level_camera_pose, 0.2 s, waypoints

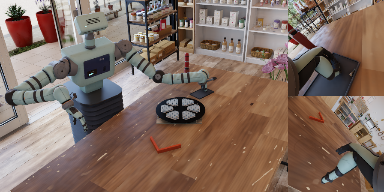R -394 859 1279, 1 100 0, 75 -1 -67, 81, tips 13 -11 103, 18 87 105, 3 89 105. L 368 1008 1853, 26 97 1, 14 -3 -99, 0, tips 15 -33 89, 16 -45 90, 6 -37 56. Base. Camera 1007, -3 48 88, 100 7 0
R401715570501600500575499433081t500500500i500500500m500500500 L592752713526597501514497401000t500500500i500500500m500500500 B500500500

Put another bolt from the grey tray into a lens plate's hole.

R402715570501600500575499433081i500501499 Lt500498500i500501500m500499499
